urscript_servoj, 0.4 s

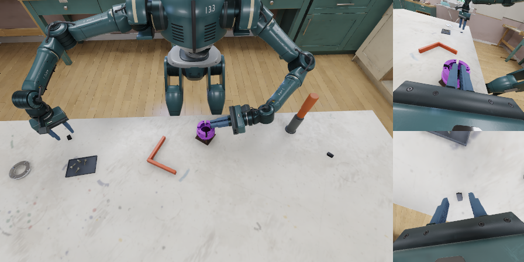R joints 64 78 -74 74 -93 79 -42, 422 -568 50, 0 0 -100, 62 -78 0, 47. L joints 42 51 -64 99 -42 46 -88, 424 69 95, 1 -97 -25, -100 0 -1, 7. Torso joints 333. Base. Camera 881 -4 724, -56 0 -83, 3 100 -1
servoj([1.1100, 1.3537, -1.2867, 1.2920, -1.6162, 1.3863, -0.7417]) # right
rq_move(146) # right
servoj([0.7377, 0.8985, -1.1146, 1.7356, -0.7386, 0.8008, -1.5355]) # left
rq_move(240) # left
set_torso([0.333])
set_base([0.000, 0.000, 0.0000])

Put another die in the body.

servoj([1.1082, 1.3528, -1.2877, 1.2906, -1.6159, 1.3835, -0.7421]) # right
servoj([0.7474, 0.8907, -1.1431, 1.7124, -0.7200, 0.8020, -1.5564]) # left
rq_move(255) # left
set_torso([0.334])
set_base([0.000, 0.000, -0.0001])
